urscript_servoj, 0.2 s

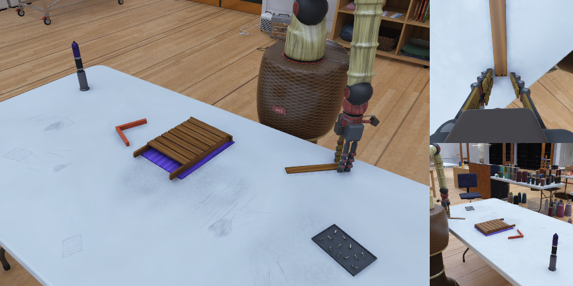R joints -47 23 43 102 1 12 93, 333 323 21, 0 1 -100, -73 -69 -1, 44. Torso joints 267. Base. Camera 1427 565 828, -66 -48 -58, -59 81 0
servoj([-0.8131, 0.4020, 0.7523, 1.7753, 0.0155, 0.2053, 1.6173])
rq_move(169)
set_torso([0.267])
set_base([0.000, 0.000, 0.0000])

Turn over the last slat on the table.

servoj([-0.8134, 0.4068, 0.7523, 1.7717, 0.0146, 0.2058, 1.6185])
rq_move(200)
set_base([0.000, 0.000, 0.0001])
